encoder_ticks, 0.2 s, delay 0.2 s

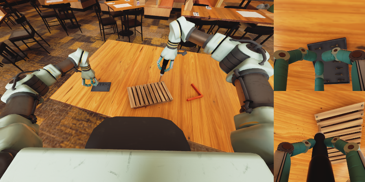R joints 90 28 -86 73 -126 113 38, 599 -173 183, -1 5 -100, -87 50 3, 22, tips 0 -17 146, 17 10 146, -18 10 147. L joints 70 43 -75 72 -145 116 7, 552 363 44, -11 9 -99, 95 30 -8, 12, tips 0 14 132, 12 -7 133, -12 -7 132. Torso joints 334. Base. Camera 101 2 599, 58 1 -81, 2 -100 0
3076,2364,1072,2876,616,3332,2481,22,0,-17,146,17,10,146,-18,10,147,2841,2534,1197,2866,399,3365,2122,12,0,14,132,12,-7,133,-12,-7,132,334,0,0,2048

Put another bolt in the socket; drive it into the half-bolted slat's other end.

3074,2363,1071,2873,616,3329,2479,7,0,0,136,-10,-3,129,10,-3,128,2841,2534,1197,2867,399,3365,2123,12,0,14,132,12,-7,133,-12,-7,132,334,0,0,2048
